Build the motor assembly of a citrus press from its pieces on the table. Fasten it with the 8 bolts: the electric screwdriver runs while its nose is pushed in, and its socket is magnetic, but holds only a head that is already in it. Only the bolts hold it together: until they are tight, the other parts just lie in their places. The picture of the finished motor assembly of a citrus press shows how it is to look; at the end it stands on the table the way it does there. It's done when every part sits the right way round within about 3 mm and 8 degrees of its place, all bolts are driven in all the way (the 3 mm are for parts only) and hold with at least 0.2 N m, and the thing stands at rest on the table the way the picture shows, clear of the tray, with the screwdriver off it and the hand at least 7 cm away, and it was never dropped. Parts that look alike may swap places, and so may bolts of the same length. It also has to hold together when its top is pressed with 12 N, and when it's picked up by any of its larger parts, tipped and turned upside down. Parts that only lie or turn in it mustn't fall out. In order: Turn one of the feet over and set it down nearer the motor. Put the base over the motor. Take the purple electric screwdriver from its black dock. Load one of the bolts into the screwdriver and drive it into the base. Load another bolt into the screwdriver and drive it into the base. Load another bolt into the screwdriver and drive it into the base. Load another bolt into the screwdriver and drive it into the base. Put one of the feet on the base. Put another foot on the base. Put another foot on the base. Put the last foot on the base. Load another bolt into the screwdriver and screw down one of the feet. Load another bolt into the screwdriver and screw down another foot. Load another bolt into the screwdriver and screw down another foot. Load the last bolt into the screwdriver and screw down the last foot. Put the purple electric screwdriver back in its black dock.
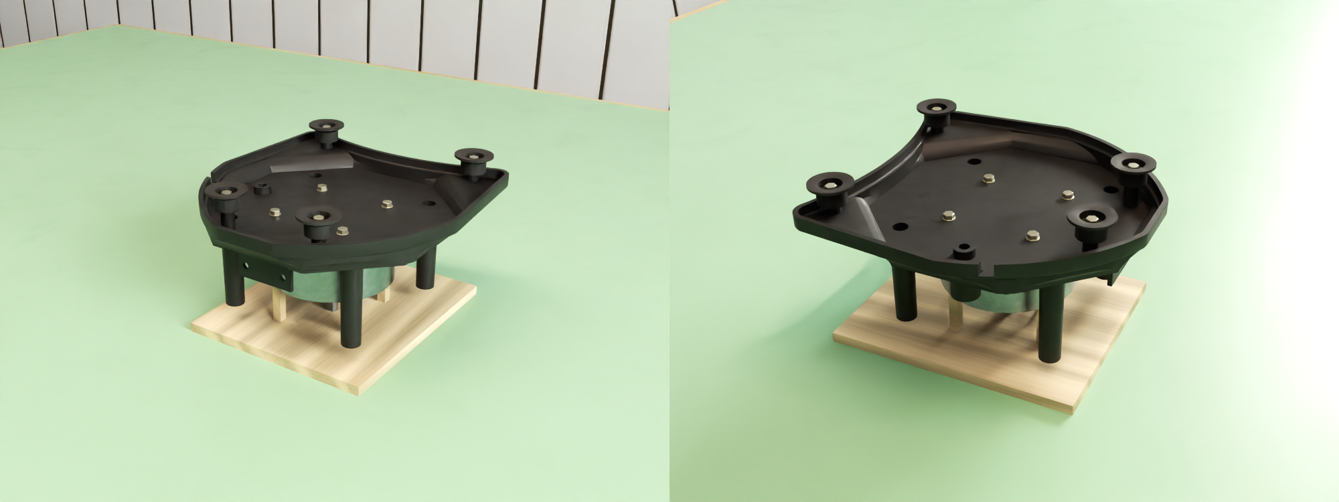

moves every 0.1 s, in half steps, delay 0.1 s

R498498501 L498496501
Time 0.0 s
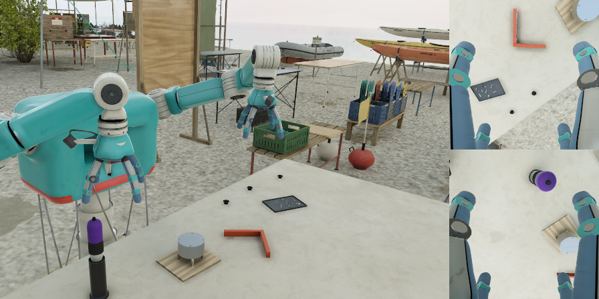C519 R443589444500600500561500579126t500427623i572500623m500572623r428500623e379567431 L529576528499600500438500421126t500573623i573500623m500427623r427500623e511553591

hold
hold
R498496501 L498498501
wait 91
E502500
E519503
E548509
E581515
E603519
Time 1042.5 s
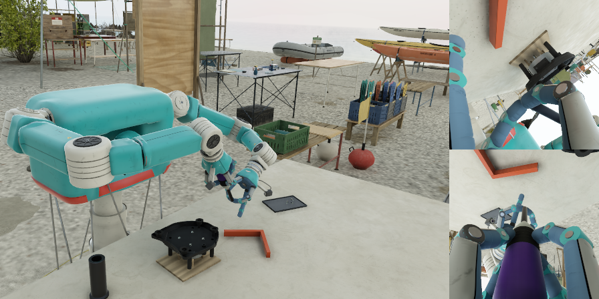C519 R503610514525578557439468572027t500478620i520500619m500519619r479500620e431573442 L512640536449557435579500439000t500505611i582500619m500494611r414500617e518608640

R499496503i466499474m496469478r535499473
R499498504i466499474m496469478r535499473
R499498504i466499474m496469478r535499473
R499498504i466499474m496469478r535499473
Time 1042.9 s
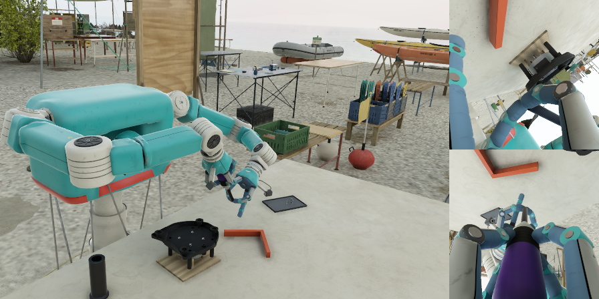C519 R503611515525578557439468572027t500478620i520500619m500519619r479500620e431573443 L512640536449557435579500439000t500505611i582500619m500494611r414500617e518608640

Ri466499474m496469478r535499473
R497498503499500498500i466499474m496469478r535499473
R494496506498500494500i466499474m496469478r535499473
R492496507496502495500i466499474m496469478r535499473 L498494501
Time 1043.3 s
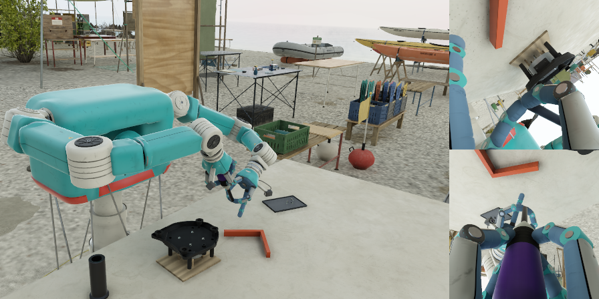C519 R503611516527578556438470573027t500478620i520500619m500519619r479500620e431573442 L512640536449557435579500439000t500505611i582500619m500494611r414500617e518608640

R492496507496502495500i466499474m497469478r535499473 L498496501
R493496504i466499474m497469478r535499473
R496496501499500498500i466499474m497469478r535499473
R499492498500500500500i466499474m497469478r535499473
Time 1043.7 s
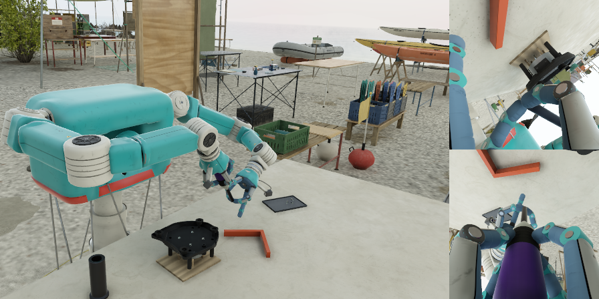C519 R502611516529579555438472573027t500478620i520500619m500519619r479500620e430572442 L512640536449557435579500438000t500505611i582500619m500494611r414500617e518608640

R500488494501498502500i466499474m497469478r535499473
R500478487502490499500i466499474m497469478r535499473
R500468481500480492500i466499474m497469478r535499473
R500466481495472485500i466499474m497469478r535499473 L499496503
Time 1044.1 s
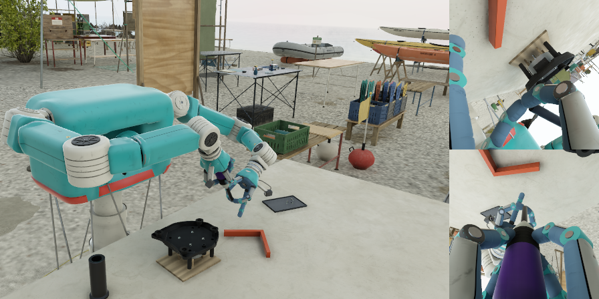C519 R503607513526578557430474567027t500478620i520500619m500519619r479500620e430573441 L512640535449557435579500438000t500505611i582500619m500496610r414500617e518608640

R500470485491468478500i466499474m497469478r535499473 L499496503t500497498m500504498
R500478492492474480500i466499474m497469478r535499473
R498484494493482485500i466499474m497469478r535499473
R499490498498490492500i466499474m497469478r535499473
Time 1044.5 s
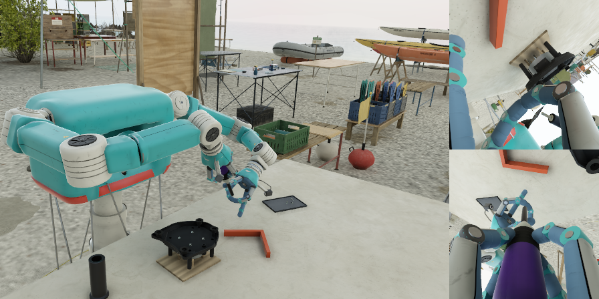C519 R503604511526578557417487554027t500478620i520500619m500519619r479500620e429572441 L512640536449557435579500439000t500504610i582500619m500496610r414500617e518608640

Ri466499474m497469478r535499473
R498494501500500500500i466499474m497469478r535499473
Ri466499474m497469478r535499473
Ri466499474m497469478r535499473
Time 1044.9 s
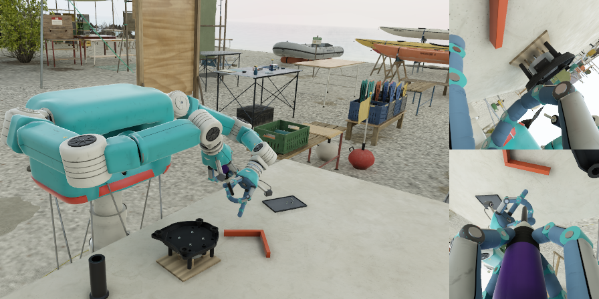C519 R503604511525578558417487554027t500478620i520500619m500519619r479500620e429572441 L512640536449557435579500439000t500504610i582500619m500496610r414500617e518608640

Rt499524484i466499474m497469478r535499473
Ri466499474m497469478r535499473
Ri466499474m497469478r535499473
Ri466499474m497469478r535499473
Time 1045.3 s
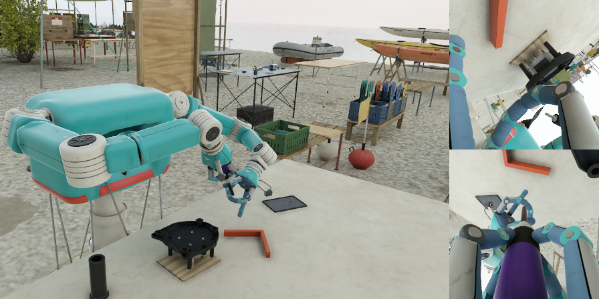C519 R503604511526578558417487554027t500478620i520500619m500519619r479500620e429572441 L512640536449557435579500439000t500504610i582500619m500496610r414500617e518608640

Ri466499474m497469478r535499473
Ri466499474m497469478r535499473
Ri466499474m497469478r535499473
Ri466499474m497469478r535499473
Ri466499474m497469478r535499473
Ri466499474m497469478r535499473
Ri466499474m497469478r535499473
Ri466499474m497469478r535499473
Ri466499474m497469478r535499473
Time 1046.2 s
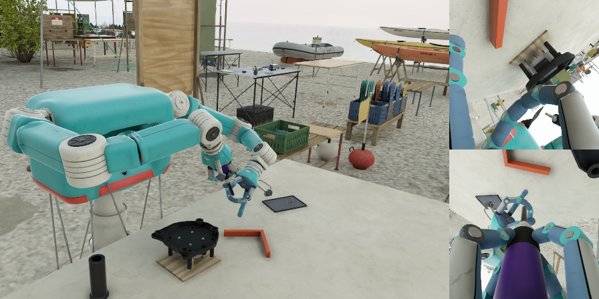C519 R503604511526578558417487554027t500478620i520500619m500519619r479500620e429572441 L512640536449557435579500439000t500504610i582500619m500496610r414500617e518608640

Ri466499474m497469478r535499473
Ri466499474m497469478r535499473
Ri466499474m497469478r535499473
Ri466499474m497469478r535499473
Ri466499474m497469478r535499473
Ri466499474m497469478r535499473
Ri466499474m497469478r535499473
Rt500524485i466499474m497469478r535499473
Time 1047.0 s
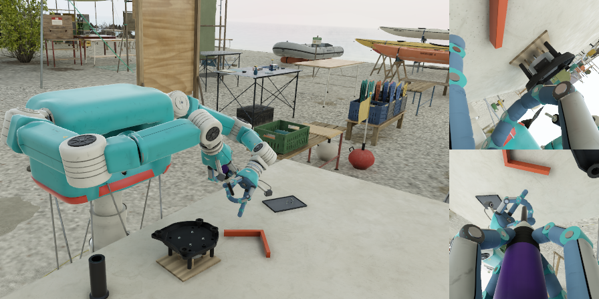C519 R503604511526578558417487554027t500478620i520500619m500519619r479500620e429572441 L512640536449557435579500439000t500504610i582500619m500496610r414500617e518608640

Ri466499474m497469478r535499473
Ri466499474m497469478r535499473
Ri466499474m497469478r535499473
Ri466499474m497469478r535499473
Ri466499474m497469478r535499473
Ri466499474m497469478r535499473
Ri466499474m497469478r535499473
Ri466499474m497469478r535499473
Ri466499474m497469478r535499473
Ri466499474m497469478r535499473
Ri466499474m497469478r535499473
Ri466499474m497469478r535499473
Ri466499474m497469478r535499473
Ri466499474m497469478r535499473
Ri466499474m497469478r535499473
Ri466499474m497469478r535499473
Ri466499474m497469478r535499473
Ri466499474m497469478r535499473
Ri466499474m497469478r535499473
Ri466499474m497469478r535499473
Ri466499474m497469478r535499473
Ri466499474m497469478r535499473
Ri466499474m497469478r535499473
Ri466499474m497469478r535499473
Ri466499474m497469478r535499473
Ri466499474m497469478r535499473
Ri466499474m497469478r535499473
Ri466499474m497469478r535499473
Ri466499474m497469478r535499473
Ri466499474m497469478r535499473
Ri466499474m497469478r535499473
Ri466499474m497469478r535499473
Ri466499474m497469478r535499473
Ri466499474m497469478r535499473
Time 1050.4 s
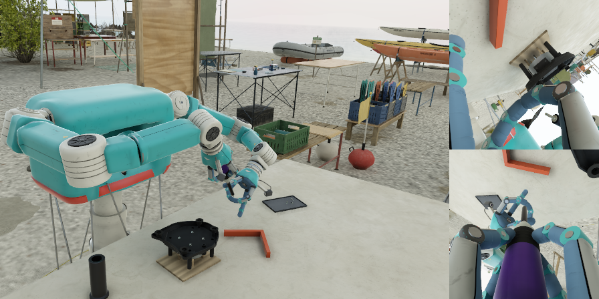C519 R503604511526578558417487554027t500478620i520500619m500519619r479500620e429572441 L512640536449557435579500439000t500504610i582500619m500496610r414500617e518608640

Ri466499474m497469478r535499473
Ri466499474m497469478r535499473
Ri466499474m497469478r535499473
Ri466499474m497469478r535499473
Ri466499474m497469478r535499473
Ri466499474m497469478r535499473
Ri466499474m497469478r535499473
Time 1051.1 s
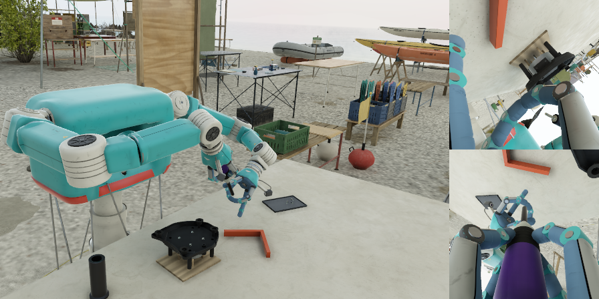C519 R503604511526578558417487554027t500478620i520500619m500519619r479500620e429572441 L512640536449557435579500439000t500504610i582500619m500496610r414500617e518608640

Ri466499474m497469478r535499473
Ri466499474m497469478r535499473
Ri466499474m497469478r535499473
Ri466499474m497469478r535499473
Ri466499474m497469478r535499473
Ri466499474m497469478r535499473
Ri466499474m497469478r535499473
Ri466499474m497469478r535499473
Ri466499474m497469478r535499473
Ri466499474m497469478r535499473
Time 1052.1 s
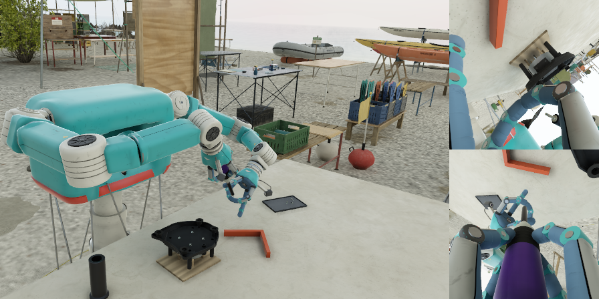C519 R503604511526578558417487554027t500478620i520500619m500519619r479500620e429572441 L512640536449557435579500439000t500504610i582500619m500496610r414500617e518608640

Ri466499474m497469478r535499473
Ri466499474m497469478r535499473
Ri466499474m497469478r535499473
Ri466499474m497469478r535499473
Ri466499474m497469478r535499473
Ri466499474m497469478r535499473
Ri466499474m497469478r535499473
Ri466499474m497469478r535499473
Ri466499474m497469478r535499473
Ri466499474m497469478r535499473
Ri466499474m497469478r535499473
Ri466499474m497469478r535499473
Ri466499473m497469477r535499473
Ri466499473m497469477r535499473
Ri466499474m497469478r535499473
Ri466499474m497469478r535499473
Ri466499474m497469478r535499473
Ri466499473m497469477r535499473
Ri466499473m497469477r535499473
Ri466499473m497469477r535499473
Ri466499474m497469478r535499473
Ri466499474m497469478r535499473
Ri466499473m497469477r535499473
